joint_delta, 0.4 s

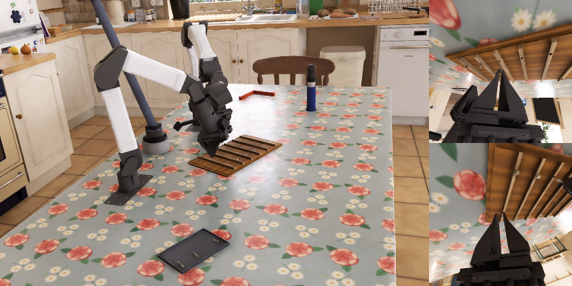R joints 35 -8 127 41 89 37, 272 -117 820, 27 21 -94, 1 98 22, 12. L joints 55 -1 124 27 90 1, 255 24 811, 29 -40 -87, 81 59 0, 6. Camera 767 -1321 1389, -34 86 -38, 94 34 -7

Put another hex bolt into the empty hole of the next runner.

R519481520485525506499 L503503501496500502497
